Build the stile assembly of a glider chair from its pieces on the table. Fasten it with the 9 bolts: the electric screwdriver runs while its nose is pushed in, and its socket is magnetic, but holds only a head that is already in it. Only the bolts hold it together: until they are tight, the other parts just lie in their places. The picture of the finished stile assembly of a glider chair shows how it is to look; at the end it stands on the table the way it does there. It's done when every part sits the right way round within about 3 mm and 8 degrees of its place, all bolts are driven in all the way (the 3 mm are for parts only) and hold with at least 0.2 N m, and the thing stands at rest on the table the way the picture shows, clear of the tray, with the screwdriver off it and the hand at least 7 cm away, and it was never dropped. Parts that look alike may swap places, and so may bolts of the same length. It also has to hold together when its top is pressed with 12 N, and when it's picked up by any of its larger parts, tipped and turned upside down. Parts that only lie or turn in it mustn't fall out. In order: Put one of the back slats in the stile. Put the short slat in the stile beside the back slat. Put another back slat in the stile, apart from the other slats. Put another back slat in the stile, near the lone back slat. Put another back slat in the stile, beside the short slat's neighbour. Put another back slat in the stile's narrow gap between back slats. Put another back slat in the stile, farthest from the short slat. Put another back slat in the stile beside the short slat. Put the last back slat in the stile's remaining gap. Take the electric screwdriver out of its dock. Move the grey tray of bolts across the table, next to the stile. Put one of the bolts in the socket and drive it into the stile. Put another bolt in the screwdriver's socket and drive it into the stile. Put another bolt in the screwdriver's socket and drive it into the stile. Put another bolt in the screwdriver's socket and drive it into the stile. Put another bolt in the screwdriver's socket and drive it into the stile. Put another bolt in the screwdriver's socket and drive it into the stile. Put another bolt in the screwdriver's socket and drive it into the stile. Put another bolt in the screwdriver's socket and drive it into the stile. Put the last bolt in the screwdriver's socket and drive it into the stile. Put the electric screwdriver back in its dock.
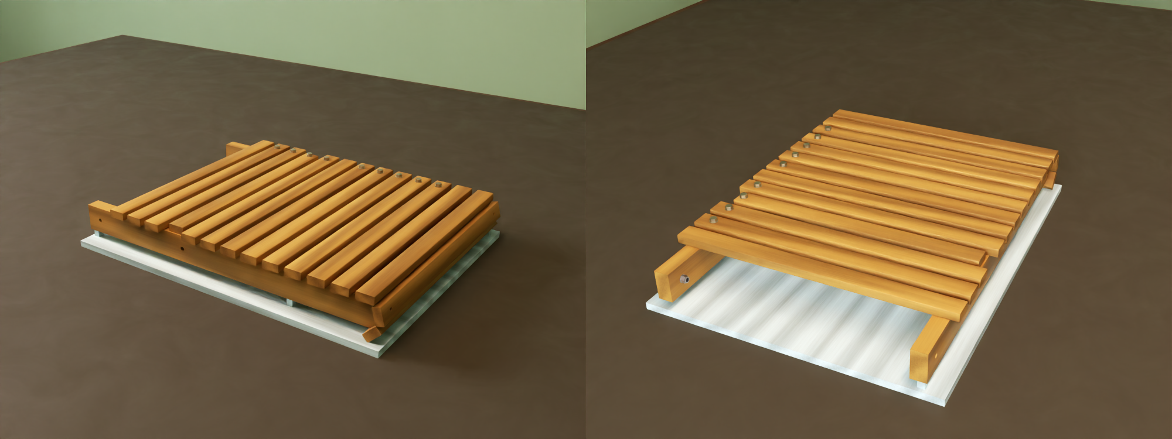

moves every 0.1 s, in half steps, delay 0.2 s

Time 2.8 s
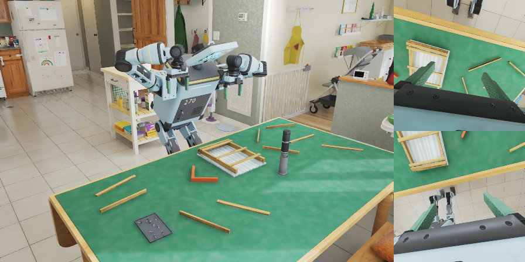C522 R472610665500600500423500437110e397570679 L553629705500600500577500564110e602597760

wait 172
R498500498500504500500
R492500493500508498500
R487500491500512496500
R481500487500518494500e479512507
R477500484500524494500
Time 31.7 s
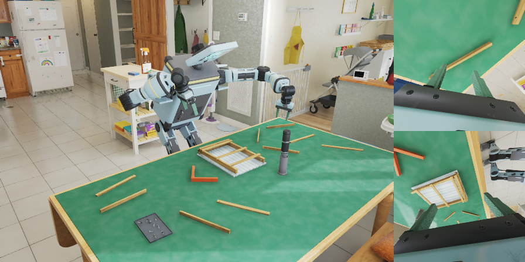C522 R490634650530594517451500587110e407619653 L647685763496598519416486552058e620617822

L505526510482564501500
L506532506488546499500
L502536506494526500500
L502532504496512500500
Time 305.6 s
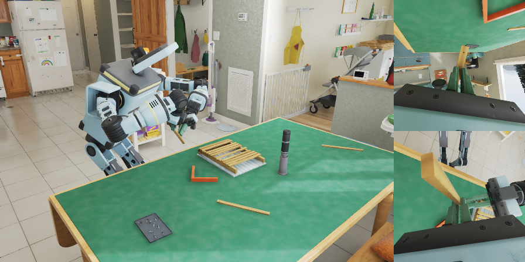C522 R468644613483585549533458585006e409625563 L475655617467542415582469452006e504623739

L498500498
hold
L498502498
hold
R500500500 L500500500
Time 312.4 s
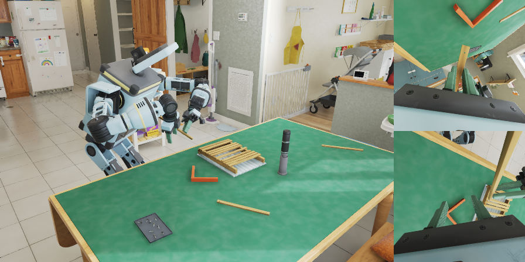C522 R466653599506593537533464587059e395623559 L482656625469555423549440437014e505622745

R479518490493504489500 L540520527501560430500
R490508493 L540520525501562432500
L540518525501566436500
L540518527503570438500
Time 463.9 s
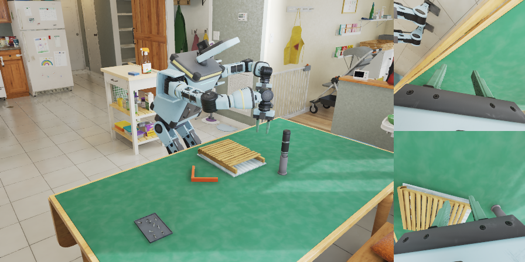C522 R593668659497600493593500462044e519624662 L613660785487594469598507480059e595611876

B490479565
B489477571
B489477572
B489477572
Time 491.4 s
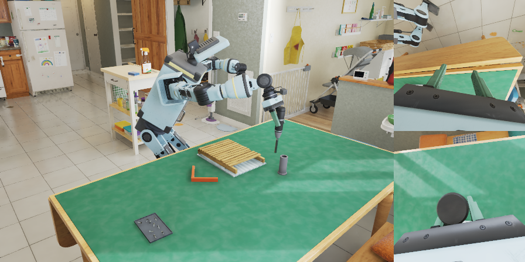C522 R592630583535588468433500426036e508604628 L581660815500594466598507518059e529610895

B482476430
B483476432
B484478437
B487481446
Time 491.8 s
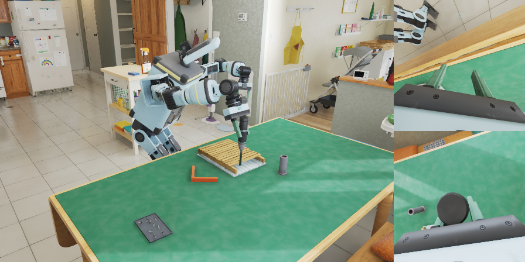C522 R535630548527588461417500444036e460604610 L578659776492594467600507495059e548610863

B490486458
B494491472
B497496487
B499496491
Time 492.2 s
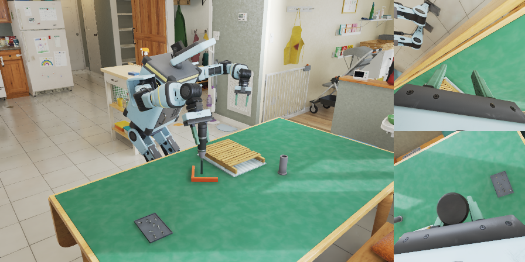C522 R500630534522588458411501455036e434604606 L573659754488594469598506482059e555610845

B500491481
B499484464
B497478449
B496473439
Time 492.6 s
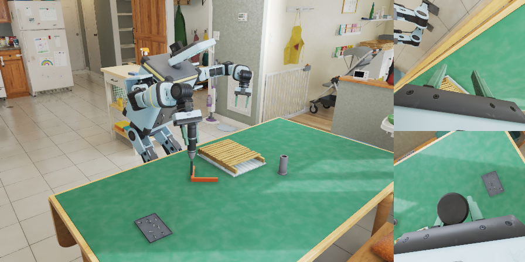C522 R490629531519588457409500459036e429604605 L572660748486594469597507478059e556610840

B495469432
B495468429
B495469430
B495471434
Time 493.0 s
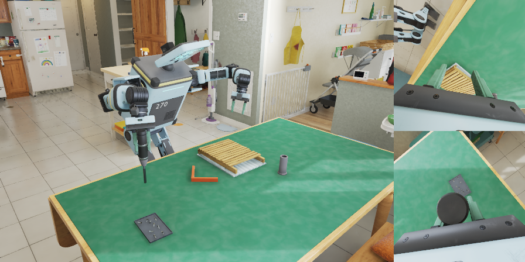C522 R432630514510588454402500479036e386604601 L558659709480594473590507457059e563610801

B496474441
B497480453
B498486467
B499493483
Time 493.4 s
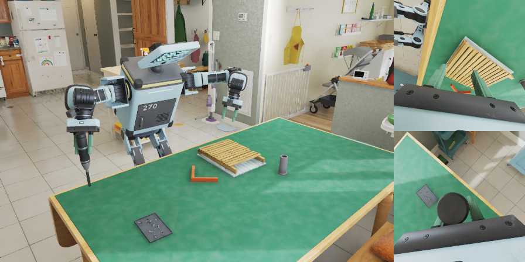C522 R382630511502588453400501497036e352604605 L541659680476594477581506442059e563610770

B501497492
B503494485
B505487469
B506481454
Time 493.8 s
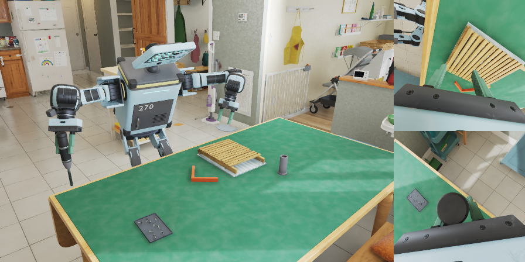C522 R371629512499588453400500501036e344604606 L537660674475594478578506438059e562610762

B508475442
B509472434
B509470429
B509470429
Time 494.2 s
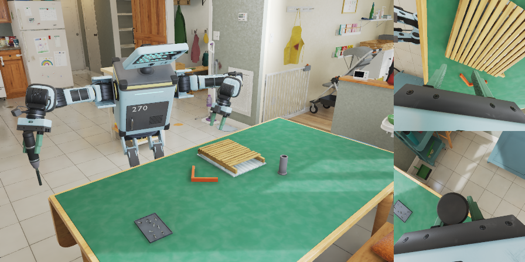C522 R327630515492588454402500518036e318604612 L518659647471594482567507426059e558610730

B508472433
B507475440
B506480450
B505485463
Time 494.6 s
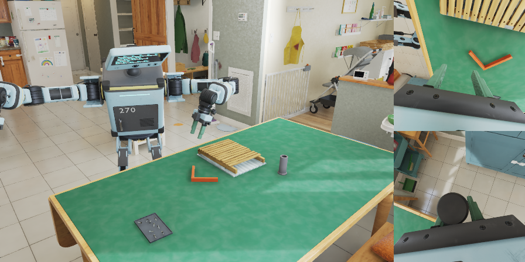C522 R276630528483588456407501537036e286604626 L490659619469594489551507414059e546610693

B503491478
B502497491
B504497489
B508493475
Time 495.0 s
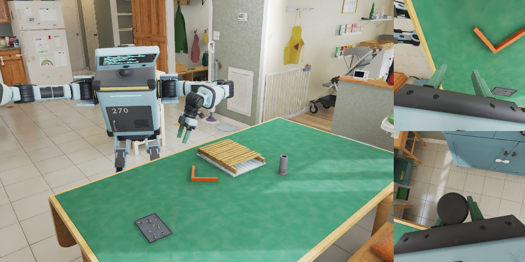C522 R258630536480588458410501544036e276604633 L478659610468594491544506411059e539610679

B513487458
B517483445
B520479435
B521478431
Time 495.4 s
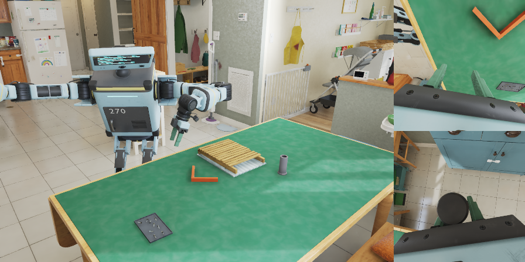C522 R235630547475588460416500554036e263604641 L462659596467594494534506406059e530610658

B521478429
B520479431
B518481438
B515484449
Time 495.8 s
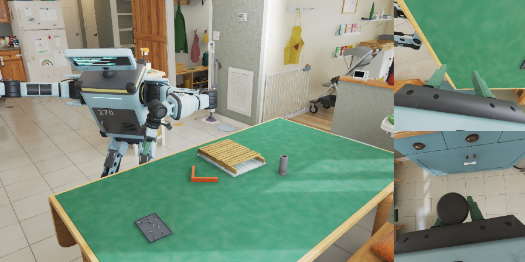C522 R194630575467588467429500571036e241604661 L426660576466594502514507401059e506610622

B512487461
B508492476
B503497490
hold
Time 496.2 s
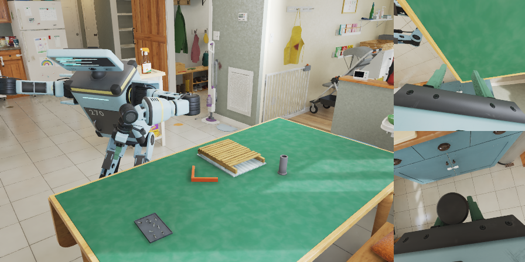C522 R173630595463588471438501579036e231604675 L403659567467594506501507400059e488610603

hold
hold
hold
hold
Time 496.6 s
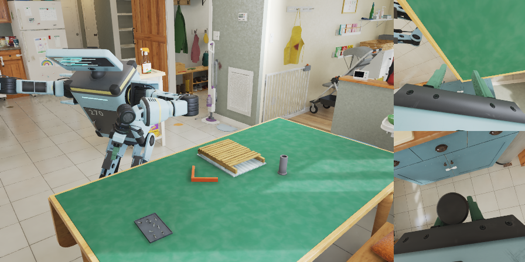C522 R173630596463588471438500579036e231604675 L404659567467594506501506400059e489610603

hold
hold
hold
hold
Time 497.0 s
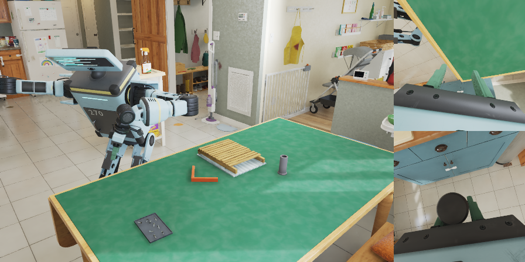C522 R173630596463588471438500579036e231604675 L403659567467594506501506400059e488610603

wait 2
L502500498498504500505
L507502492494512500500
L513504483488526497500
L522508470478544494500
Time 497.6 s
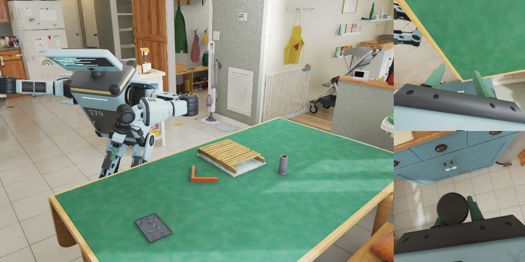C522 R173630596463588471439500579036e231604675 L404660567467594505497504400064e488610603

L529510458471562492504
L536512450467576490500
L540512445467584486504
L540512441467586484500
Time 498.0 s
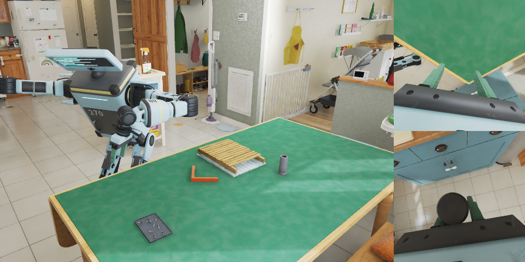C522 R173630596463588471439500579036e231604675 L410662558474597499455487412068e488611602

L540512441469586482504e494496494
L540514443471588480500
L538514443474588478504
L540514445476588476500
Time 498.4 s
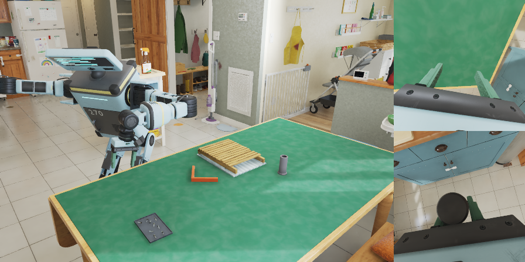C522 R173630596463588471438500579036e231604675 L418664547483598492414481453076e487611601

L540510445478588474504
L540510443480588472500e489494489
L540512441482588469505
L540510441486588467500
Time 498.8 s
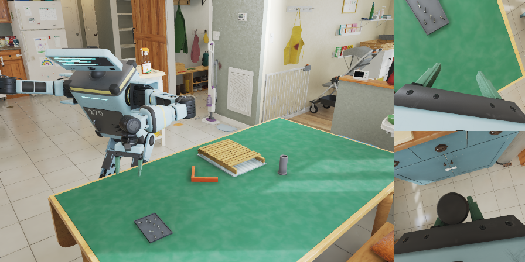C522 R173630596463588471439500579036e231603675 L427667533494598482404499527084e484611598

L540512443489588465504
L540512443491588463500
L540514445493586461504e483496485
L542512443495584460500
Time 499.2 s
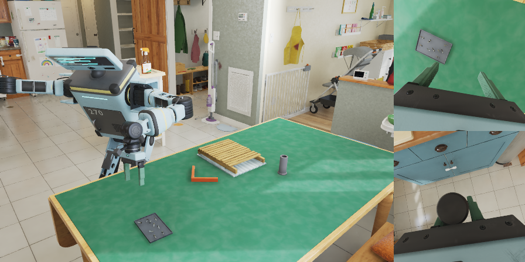C522 R173630596463588471439500579036e231603675 L436670521505596474443524579093e481612595

L542510441497584456504
L540512443501584454500
L538512445503582454504
L540512445505582452500
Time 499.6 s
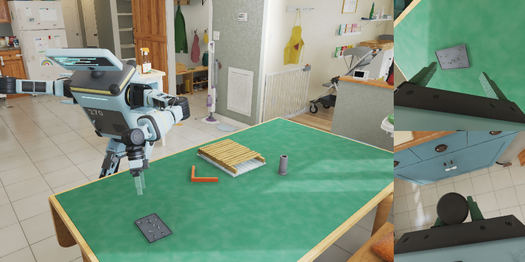C522 R173630596463588471439500579036e231603675 L444672510516593467501533594101e478611593

L538514445508578450503
L536516448509570453500e469500480
L529520458509558461500
L520524469506542472500
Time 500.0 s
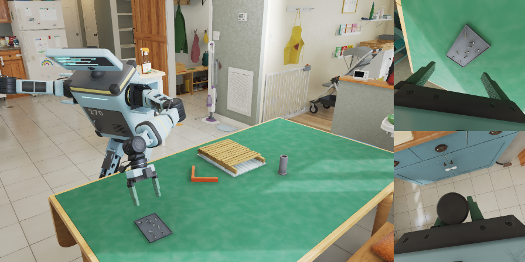C522 R173630596463588471439500579036e231604675 L453676497528587459567513573108e470612587

L513526481503526482500
L509524493
L502516500
hold
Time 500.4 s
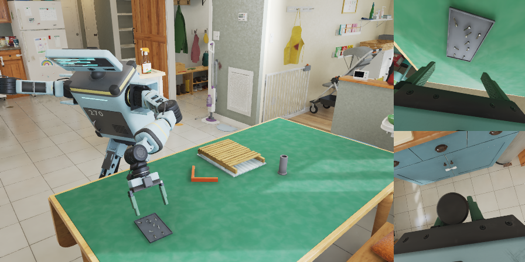C522 R173630596463588471439500579036e231604675 L457681492531584456582499557108e467614585

L500502500
hold
hold
hold
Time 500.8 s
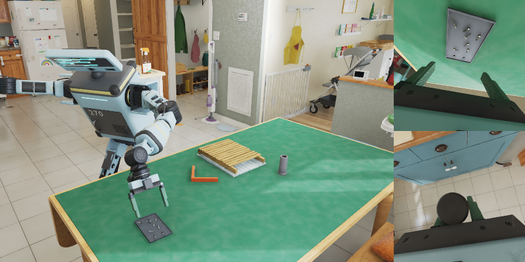C522 R173630596463588471438500579036e231604675 L457682492531584456582500557108e467615585

L500500502
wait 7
L500502500
L500508500
L500518502
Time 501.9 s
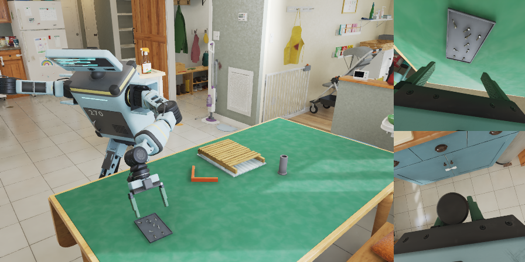C522 R173630596463588471439500579036e231604675 L457682492531584456582500557108e467615585

L498534504
L496544504
L496548504498502500500
L498546506
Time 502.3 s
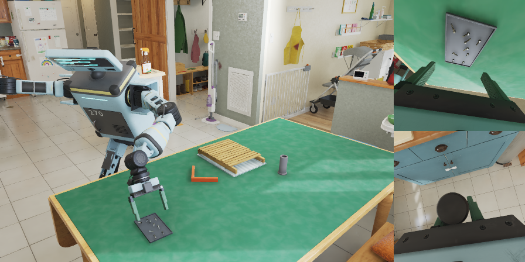C522 R173630596463588471439500579036e231604675 L456688493531584456582499557108e466618585

L500540504
L500532500
L500526500
L500520500
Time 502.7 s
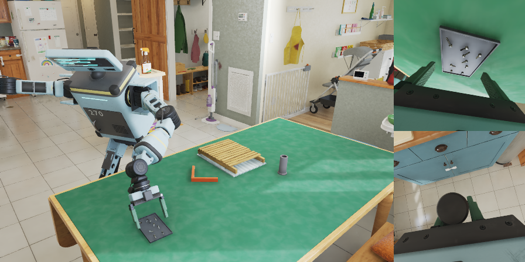C522 R173630596463588471439500579036e231604675 L456696493531584455583500556108e465621584

L500514500
L500508498
hold
hold
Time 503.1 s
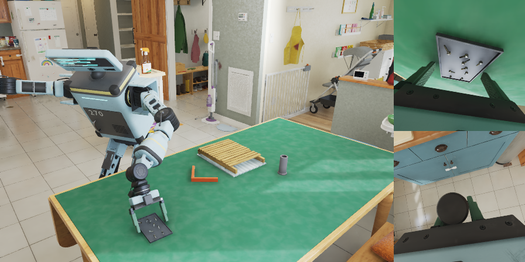C522 R173630596463588471438500579036e231604675 L455700493531584455583500556108e464623584

L500500502500500500460
L500500502500500500460
L502500500500500500460
L498500498500500500490
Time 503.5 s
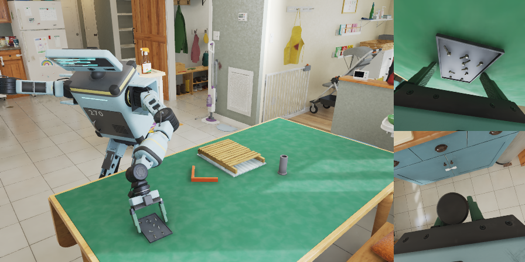C522 R173630596463588471438500579036e231604675 L456701493531584455583500556095e464623584

L498498498500500500490
L498498498500500500490
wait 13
L498494498
L498486498
L498470498
L498450498
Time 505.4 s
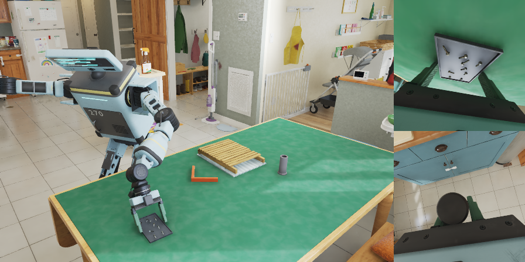C522 R173630596463588471439500579036e231604675 L456700493531584455583499556095e464623584

L500432498
L500428500
L500430500e512466505
L498434500
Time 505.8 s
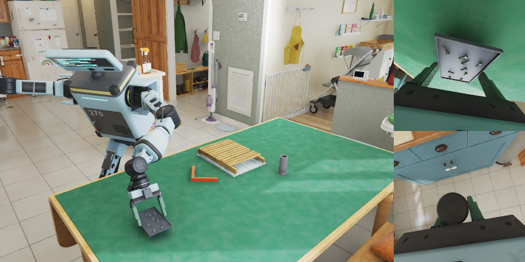C522 R173630596463588471439500579036e231604675 L456691493531584455583499556095e465620584

L498432502
L498434506
L500432504
L502442502
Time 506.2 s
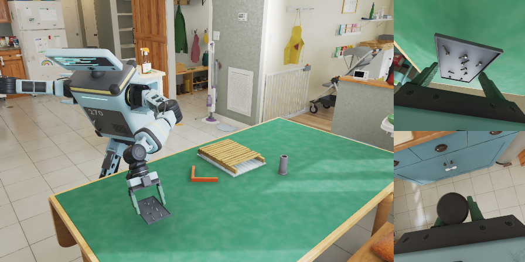C522 R173630595463588471438500579036e231604675 L455677493531584455583499556095e468613586

L500456502
L500472502
hold
hold
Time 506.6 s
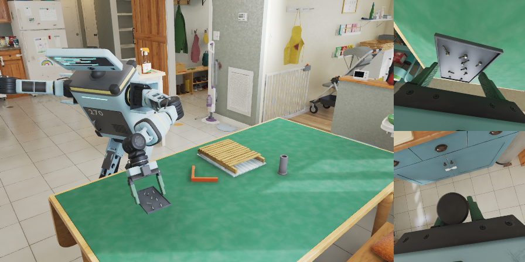C522 R173630596463588471438500579036e231603675 L455668493531584455583499556095e470610587

L500494502
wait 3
B499501502
B498502505
L502494502498500500500 B497502507
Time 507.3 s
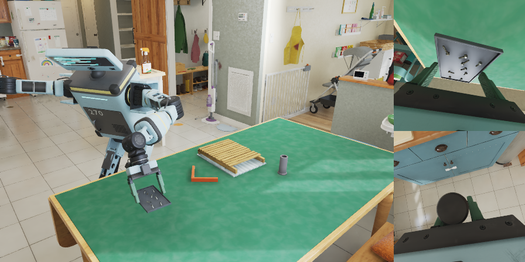C522 R173630596463588471439500579036e231603675 L456667493531584455583499556095e470609587

B497503509
B496503511
B495504514
B494505516
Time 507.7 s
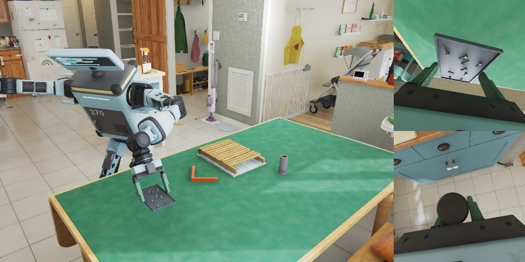C522 R177630592464588470437500577036e233603672 L462667496532584456581500558095e475609591

B493506517
B493506519
B492506520
L498494502 B492506521
